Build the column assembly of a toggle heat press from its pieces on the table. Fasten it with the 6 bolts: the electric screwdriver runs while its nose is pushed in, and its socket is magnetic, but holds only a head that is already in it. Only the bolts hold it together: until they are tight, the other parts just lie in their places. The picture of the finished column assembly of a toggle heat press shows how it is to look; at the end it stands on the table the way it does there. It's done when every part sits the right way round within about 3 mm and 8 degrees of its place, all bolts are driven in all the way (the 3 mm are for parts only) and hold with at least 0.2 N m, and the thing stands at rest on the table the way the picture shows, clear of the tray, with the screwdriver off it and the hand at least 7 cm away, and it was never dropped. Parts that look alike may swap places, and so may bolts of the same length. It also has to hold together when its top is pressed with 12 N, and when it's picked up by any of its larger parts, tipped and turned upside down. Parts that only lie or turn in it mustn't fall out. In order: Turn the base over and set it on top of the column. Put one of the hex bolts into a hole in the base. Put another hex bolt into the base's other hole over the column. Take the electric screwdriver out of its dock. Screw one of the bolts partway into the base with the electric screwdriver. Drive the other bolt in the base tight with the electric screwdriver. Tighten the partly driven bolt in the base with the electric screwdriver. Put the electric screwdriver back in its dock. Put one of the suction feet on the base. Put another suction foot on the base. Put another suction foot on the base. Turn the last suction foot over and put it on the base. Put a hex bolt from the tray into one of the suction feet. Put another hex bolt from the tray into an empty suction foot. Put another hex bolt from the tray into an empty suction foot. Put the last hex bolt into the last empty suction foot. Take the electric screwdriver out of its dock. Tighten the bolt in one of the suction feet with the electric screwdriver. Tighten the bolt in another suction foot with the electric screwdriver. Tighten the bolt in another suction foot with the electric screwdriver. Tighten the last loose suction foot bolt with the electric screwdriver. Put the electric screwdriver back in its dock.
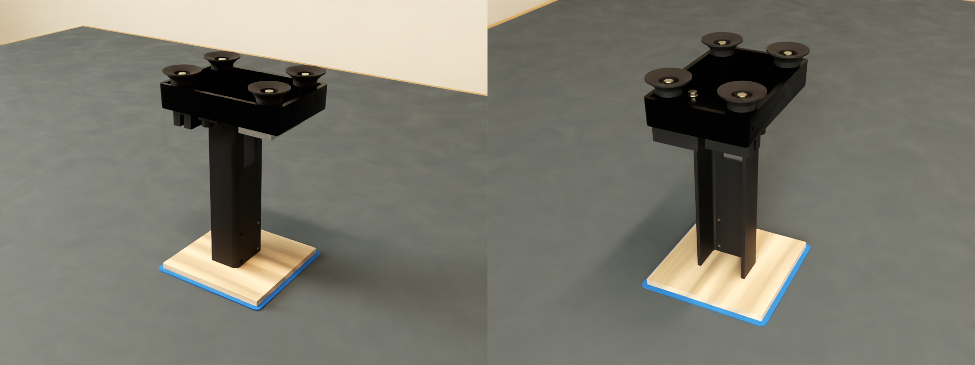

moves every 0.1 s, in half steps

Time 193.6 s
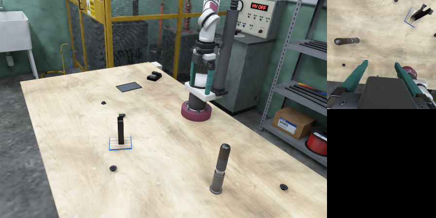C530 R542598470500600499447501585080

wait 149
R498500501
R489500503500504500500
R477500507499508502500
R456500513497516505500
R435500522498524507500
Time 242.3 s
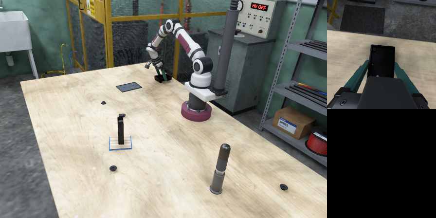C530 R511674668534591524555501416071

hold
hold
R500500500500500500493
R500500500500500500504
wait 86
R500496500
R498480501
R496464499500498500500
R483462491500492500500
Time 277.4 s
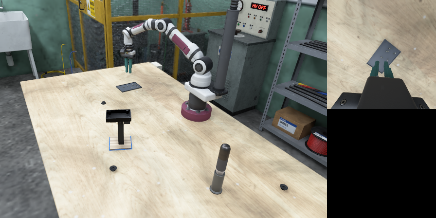C530 R455654638499600501591501458014

R527508542498518501500
R515504523500510500500
R505502511500504500500
R501500502
hold
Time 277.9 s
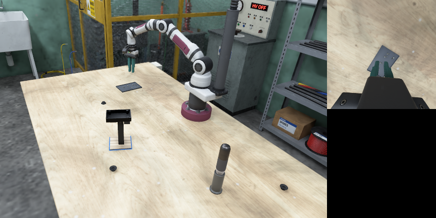C530 R457654642499600500588501453014

hold
hold
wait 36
R500500500501494498500
R501502498503486495500
R503506495503472491500
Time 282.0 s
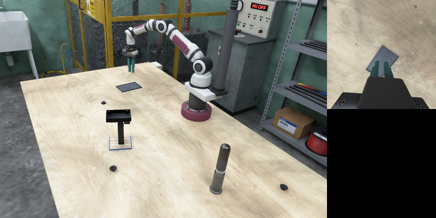C530 R458655642501600501591499459014

R502508493506458486500
R502512491507444483500
R503514489508436479500
R505512488507434475500
R505510490505434474500
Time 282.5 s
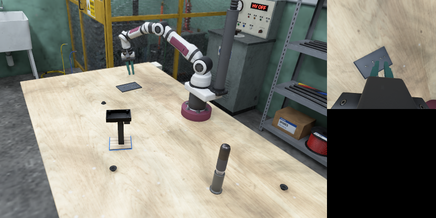C530 R458658639516598513598482512014

R505512490504436472500
R503512489503436470500
R503510489501436468500
R502510491501436468500
R502510491500438466500
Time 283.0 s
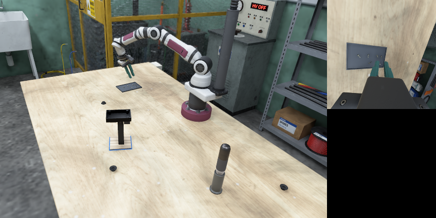C530 R459660637529592527571460558014

R503510489497438463500
R503510489497440461500
R502510491499440461500
R502510491498442459500
R502510491496444457500
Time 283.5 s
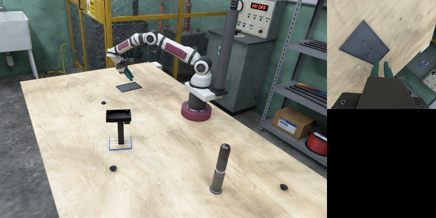C530 R459663634541578547506446584014

R502510491495444456500
R501510489496446453500
R501508489496448451500
R500508492495448449500
R500508492497450447500
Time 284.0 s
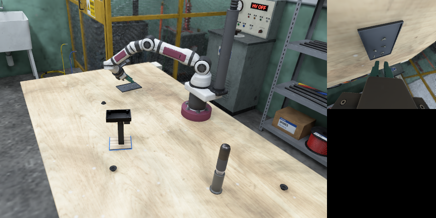C530 R460666632544563563450459576014

R497508490497450447500
R497508490497454449500
R499508490498460451500
R500508492498470459500
R498510494498478471500
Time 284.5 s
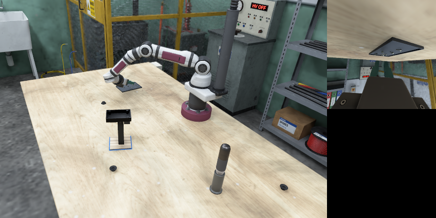C530 R459668629541545580412496548014

R499518496499488484500
R502528499
R501522502499498498500
hold
hold
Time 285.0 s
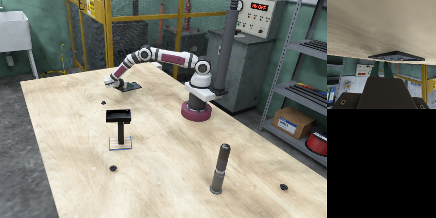C530 R459673629540543581410501544014

hold
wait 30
R500502500500500500496
R496506501
R496510501
R498514501500498500500
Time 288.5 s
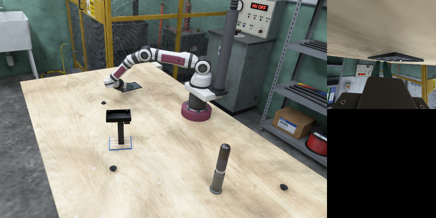C530 R459673629540543581410500544010

R498512501
R498510501
R500506500
hold
hold
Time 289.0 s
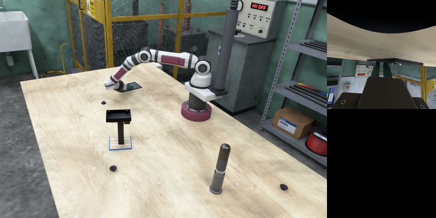C530 R458676629539543581410500543010

R500502500
R500502500500500500497
hold
hold
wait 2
R500502500500500500497
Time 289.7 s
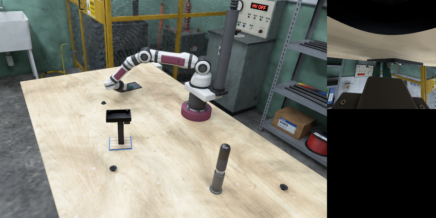C530 R458676629539543582410500543006

hold
hold
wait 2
R502502499498500501506
hold
hold
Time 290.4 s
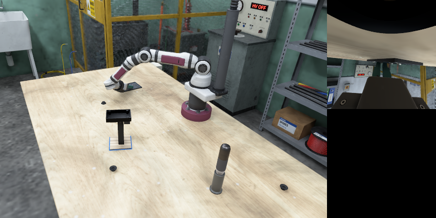C530 R458676629539543582410500543006

hold
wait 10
R499494498
R499476498
R495464489498500501500
R490468474494498502500
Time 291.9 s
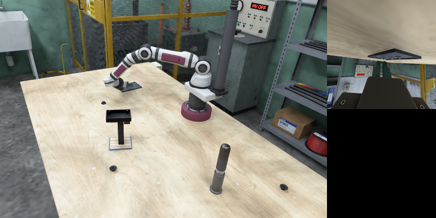C530 R458672628538544581410500543006

R484474453489496503500
R475472430483494505500
R470468413477494507500
R470464400473492506500
R473462395473492506500
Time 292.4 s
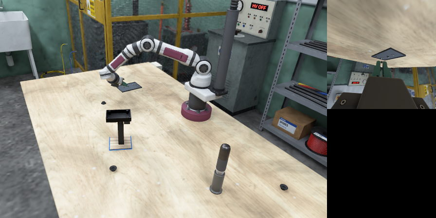C530 R451662606530560574407502535006

R478462394471490507500
R485462394471490507500
R489460395471490507500
R494460395471492507500
R497460394469490507500
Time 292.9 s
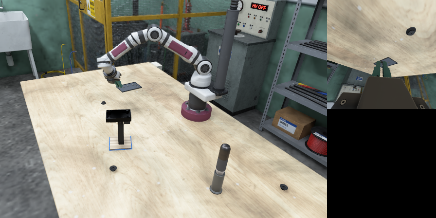C530 R447652578518579559403503526006

R502460395469490507500
R507460398469490507500
R511460397468488505500
R515460397468488505500
R519460398468488505500
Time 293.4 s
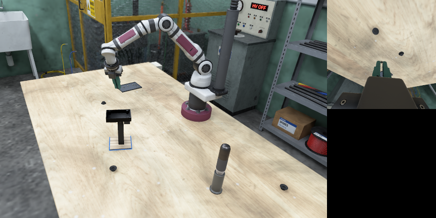C530 R450641551507593537401502514006

R524460401468488505500
R529460403470488503500
R529462403470488503500
R529468402467488502500
R525478396469486501500
